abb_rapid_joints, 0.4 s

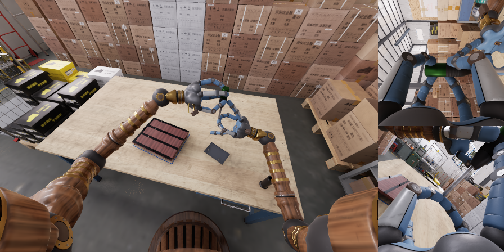R joints 90 24 -87 103 121 -66 10, 629 -161 273, 33 92 19, 94 -34 0, 0, tips 0 -7 162, 135 0 167, 0 8 162, -134 0 167. L joints 39 48 -73 112 103 -38 2, 627 -159 440, 7 -100 0, -72 -5 -70, 39, tips 0 31 176, 30 2 177, -1 -28 177, -28 -2 177. Torso joints 354. Base. Head 0 50. Camera 113 -1 834, 64 0 -77, 0 -100 0
T_ROB_R: MoveAbsJ [89.8,23.7,-86.8,103.2,120.7,-66.1,9.6], vmax, fine, tool0;
T_ROB_R: g_MoveTo 0.0;
T_ROB_R: Set_thumb [0.0,-7.1,162.3];
T_ROB_R: Set_index [134.5,0.2,166.7];
T_ROB_R: Set_middle [-0.4,7.7,162.2];
T_ROB_R: Set_ring [-133.7,-0.2,166.7];
T_ROB_L: MoveAbsJ [39.2,47.7,-73.1,112.2,102.7,-38.4,2.5], vmax, fine, tool0;
T_ROB_L: g_MoveTo 39.4;
T_ROB_L: Set_thumb [0.0,31.0,176.4];
T_ROB_L: Set_index [30.3,1.6,176.7];
T_ROB_L: Set_middle [-1.1,-28.0,176.7];
T_ROB_L: Set_ring [-28.5,-1.6,176.7];
Set_torso [354.3];
Set_base [0.0,0.0,0.0];
Set_head [0.0,50.1];

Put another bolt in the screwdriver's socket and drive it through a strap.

T_ROB_R: MoveAbsJ [90.3,24.1,-87.5,103.5,121.1,-65.6,9.4], vmax, fine, tool0;
T_ROB_R: Set_thumb [0.0,-6.0,161.5];
T_ROB_R: Set_index [134.8,0.2,166.4];
T_ROB_R: Set_middle [0.4,5.8,161.2];
T_ROB_R: Set_ring [-133.8,-0.2,166.6];
T_ROB_L: MoveAbsJ [39.3,47.8,-73.2,112.2,102.6,-38.5,2.5], vmax, fine, tool0;
T_ROB_L: g_MoveTo 25.0;
T_ROB_L: Set_thumb [-3.0,11.1,165.5];
T_ROB_L: Set_index [0.2,-18.4,157.7];
T_ROB_L: Set_middle [18.0,3.5,155.8];
T_ROB_L: Set_ring [1.6,17.5,157.3];
Set_head [-0.1,50.2];
